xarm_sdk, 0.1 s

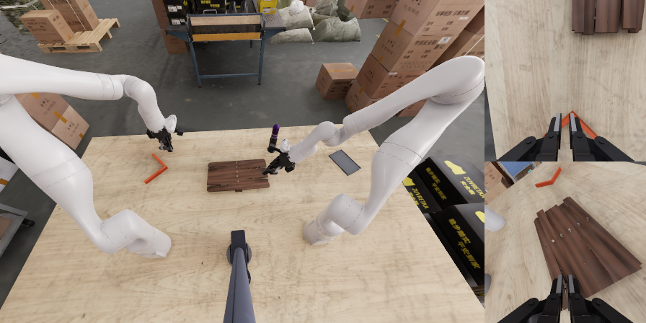R 335 -154 97, -1 67 -74, 85 -39 -37, 6. L 470 304 151, 0 0 -100, -100 0 0, 11. Camera -89 -5 814, 56 -4 -83, -7 -100 0
right.set_servo_cartesian([334.6, -154.0, 96.8, -153.7, -34.2, 49.8])
right.set_gripper_position(59)
left.set_servo_cartesian([469.6, 304.3, 150.7, -179.8, -0.3, -89.8])
left.set_gripper_position(107)

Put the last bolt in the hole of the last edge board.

right.set_servo_cartesian([318.6, -99.6, 94.7, -160.5, -44.3, 63.4])
right.set_gripper_position(0)
